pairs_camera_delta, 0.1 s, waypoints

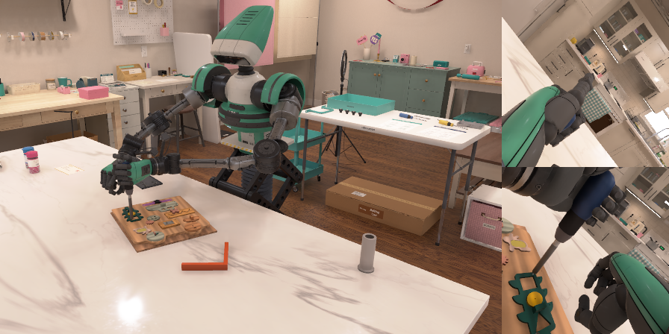R -475 102 1560, -11 99 0, -27 -3 -96, 3, tips 17 34 106, 18 60 108, 6 43 74, -10 40 66, -22 39 59. L -468 -4 1459, -100 -6 1, 3 -32 95, 0, tips 66 -95 79, 21 -39 76, 5 -38 75, -11 -33 71, -28 -42 73. Base. Camera 713, 2 -94 -34

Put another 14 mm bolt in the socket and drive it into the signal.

R: position x=+1 y=+0 z=+0 rotation rx=+0.1 ry=+0.0 rz=+0.0 grip=-1 thumb thumb_x=+0 thumb_y=+0 thumb_z=+0 index index_x=+0 index_y=+0 index_z=+0 middle middle_x=+0 middle_y=+0 middle_z=-1 ring ring_x=+0 ring_y=+0 ring_z=-1 little little_x=+0 little_y=+1 little_z=-1 | L: position x=+1 y=+4 z=+2 rotation rx=+0.0 ry=+0.1 rz=+0.5 thumb thumb_x=-1 thumb_y=+0 thumb_z=+0 index index_x=+0 index_y=-2 index_z=-4 middle middle_x=+0 middle_y=-2 middle_z=-7 ring ring_x=+0 ring_y=-2 ring_z=-5 little little_x=+0 little_y=+0 little_z=-2
